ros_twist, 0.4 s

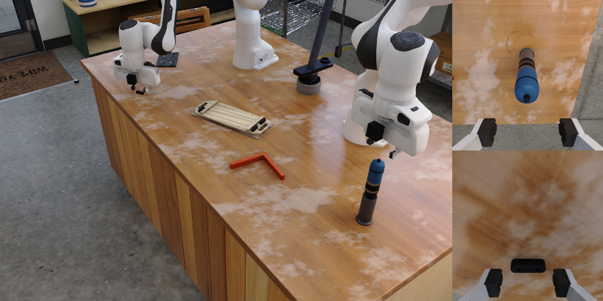R 605 -385 25, -1 -1 -100, -58 81 0, 50. L 381 660 263, 0 1 -100, 1 100 1, 62. Camera 1173 1179 917, -43 -67 -60, -84 55 -2

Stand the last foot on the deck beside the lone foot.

right_twist: {linear: {x: -0.001, y: -0.002, z: 0.000}, angular: {x: 0.01, y: -0.01, z: 0.00}}
right_gripper: {position: 0.050}
left_twist: {linear: {x: 0.000, y: 0.000, z: 0.000}, angular: {x: 0.00, y: 0.00, z: 0.00}}
left_gripper: {position: 0.062}
